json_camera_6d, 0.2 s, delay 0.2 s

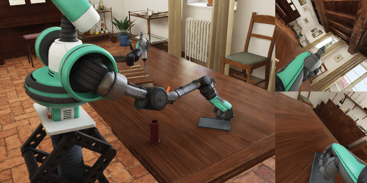R 423 144 1318, 9 92 39, 85 14 -51, 0, tips 18 41 105, 19 54 107, 6 44 69, -10 41 61, -22 40 55. L 92 -328 1724, 90 -38 18, 36 47 -81, 0, tips 69 -94 79, 21 -34 76, 5 -28 65, -11 -27 61, -26 -30 66. Base. Camera 706, -4 -91 -41
{"right": {"position": [0.423, 0.144, 1.318], "rotation": [0.523, -0.377, 0.765, 0.848, 0.136, -0.513], "gripper": 0.000, "thumb": [0.018, 0.041, 0.105], "index": [0.019, 0.054, 0.107], "middle": [0.006, 0.044, 0.069], "ring": [-0.010, 0.041, 0.061], "little": [-0.022, 0.040, 0.055]}, "left": {"position": [0.092, -0.328, 1.724], "rotation": [-0.223, -0.795, -0.564, 0.362, 0.470, -0.805], "gripper": 0.000, "thumb": [0.069, -0.094, 0.079], "index": [0.021, -0.034, 0.076], "middle": [0.005, -0.028, 0.065], "ring": [-0.011, -0.027, 0.061], "little": [-0.026, -0.030, 0.066]}, "base": [0.000, 0.000, 0.000]}

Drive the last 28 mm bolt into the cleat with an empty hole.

{"right": {"position": [0.422, 0.144, 1.318], "rotation": [0.523, -0.378, 0.764, 0.848, 0.135, -0.513], "gripper": 0.000, "thumb": [0.019, 0.049, 0.101], "index": [0.021, 0.045, 0.102], "middle": [0.006, 0.044, 0.067], "ring": [-0.010, 0.042, 0.060], "little": [-0.021, 0.041, 0.055]}, "left": {"position": [0.092, -0.328, 1.723], "rotation": [-0.218, -0.796, -0.564, 0.362, 0.471, -0.805], "gripper": 0.000, "thumb": [0.064, -0.095, 0.080], "index": [0.021, -0.034, 0.070], "middle": [0.005, -0.031, 0.059], "ring": [-0.011, -0.028, 0.057], "little": [-0.027, -0.032, 0.063]}, "base": [0.000, 0.000, 0.000]}
